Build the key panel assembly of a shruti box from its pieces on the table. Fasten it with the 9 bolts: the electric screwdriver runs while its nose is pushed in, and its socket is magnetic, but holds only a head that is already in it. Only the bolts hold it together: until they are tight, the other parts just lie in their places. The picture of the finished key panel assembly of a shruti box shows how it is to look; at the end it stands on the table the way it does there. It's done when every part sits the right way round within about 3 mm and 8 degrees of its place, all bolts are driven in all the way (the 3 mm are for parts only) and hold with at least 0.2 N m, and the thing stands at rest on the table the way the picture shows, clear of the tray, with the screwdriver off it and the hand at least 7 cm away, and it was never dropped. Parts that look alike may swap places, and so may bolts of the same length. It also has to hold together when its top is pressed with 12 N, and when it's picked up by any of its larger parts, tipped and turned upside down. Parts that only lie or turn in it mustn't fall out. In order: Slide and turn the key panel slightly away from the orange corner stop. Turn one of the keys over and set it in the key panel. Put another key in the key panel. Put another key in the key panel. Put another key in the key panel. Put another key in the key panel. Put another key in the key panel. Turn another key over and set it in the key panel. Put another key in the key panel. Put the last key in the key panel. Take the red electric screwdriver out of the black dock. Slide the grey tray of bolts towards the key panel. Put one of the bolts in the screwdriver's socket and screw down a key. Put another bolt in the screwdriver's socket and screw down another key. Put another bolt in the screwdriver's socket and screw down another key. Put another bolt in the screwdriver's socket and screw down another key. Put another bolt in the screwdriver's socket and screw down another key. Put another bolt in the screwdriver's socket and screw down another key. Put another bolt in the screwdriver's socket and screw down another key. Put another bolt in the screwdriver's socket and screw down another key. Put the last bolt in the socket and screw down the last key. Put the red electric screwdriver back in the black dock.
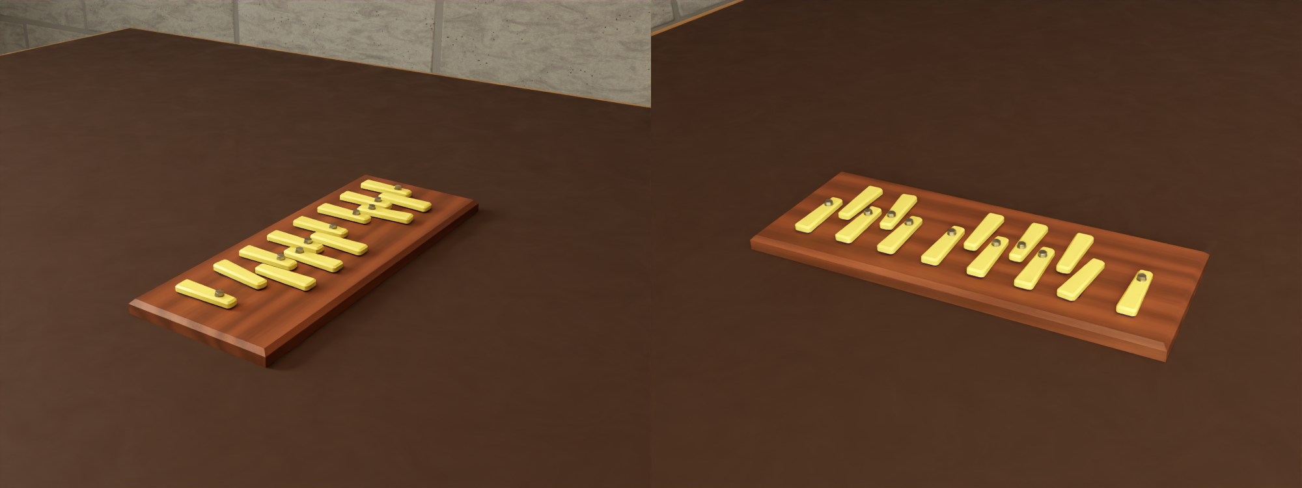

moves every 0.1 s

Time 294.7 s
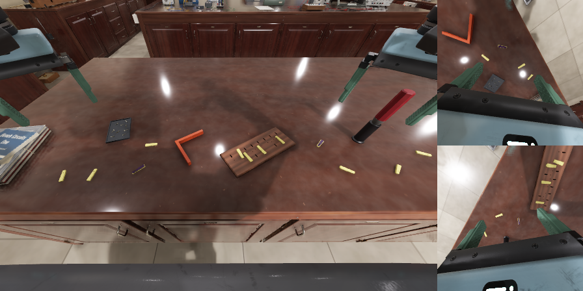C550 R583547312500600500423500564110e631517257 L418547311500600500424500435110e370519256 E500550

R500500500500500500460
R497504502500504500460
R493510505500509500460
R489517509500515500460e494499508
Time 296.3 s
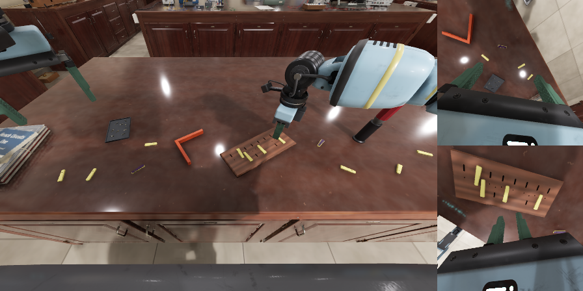C550 R550594338500600499557501582026e606526284 L418546310500600500424500435110e370518256 E500550

R480530517501527500500
R483525514501523500500
R486521512501519500500
R489516509501515500500
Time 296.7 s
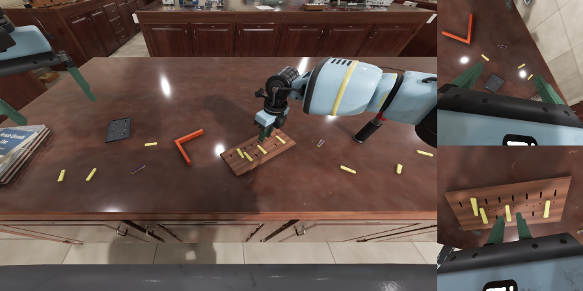C550 R543605344500600500581500559026e596532289 L418546310500600500424500435110e370518256 E500550

R492512506500511500500
R495507504500506500500
hold
R500500500
hold
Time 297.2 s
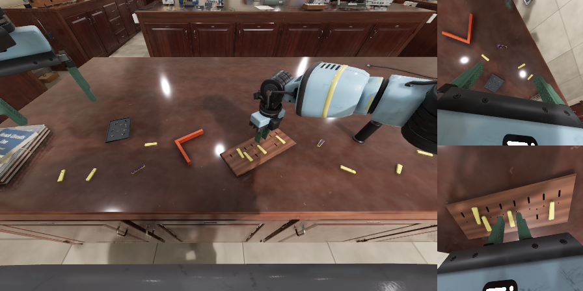C550 R542607346500600500585500552026e593534291 L418546310500600500424500435110e370518256 E500550

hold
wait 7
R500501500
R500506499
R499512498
